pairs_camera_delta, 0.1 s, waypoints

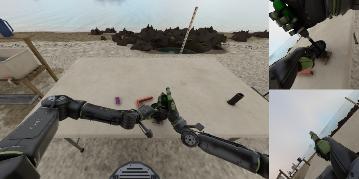R 95 46 467, -93 -36 8, 35 -80 49, 0, tips 69 94 80, 22 47 83, 6 37 72, -11 36 72, -28 43 74. L 93 175 598, 20 54 82, -68 68 -28, 0, tips 33 -78 95, 29 -111 121, 5 -40 64, -9 -38 59, -22 -37 55. Base. Head 0 45. Camera 592, 0 -71 -71

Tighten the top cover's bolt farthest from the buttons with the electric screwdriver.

R: position x=-1 y=+2 z=+2 rotation rx=-0.4 ry=-0.1 rz=+0.4 thumb thumb_x=-5 thumb_y=+2 thumb_z=+0 index index_x=+0 index_y=+0 index_z=-1 middle middle_x=+0 middle_y=+1 middle_z=-3 ring ring_x=+0 ring_y=+1 ring_z=-3 little little_x=+0 little_y=+0 little_z=-1 | L: position x=-3 y=+5 z=+3 rotation rx=-1.0 ry=-1.2 rz=+0.6 thumb thumb_x=+0 thumb_y=+0 thumb_z=-1 index index_x=+0 index_y=+14 index_z=+4 middle middle_x=+0 middle_y=+0 middle_z=+0 ring ring_x=+0 ring_y=+0 ring_z=+1 little little_x=+1 little_y=-1 little_z=+1 | base forward=+0 left=+0 turn_left=+0.0 | head pan=+0.2 tilt=+0.0
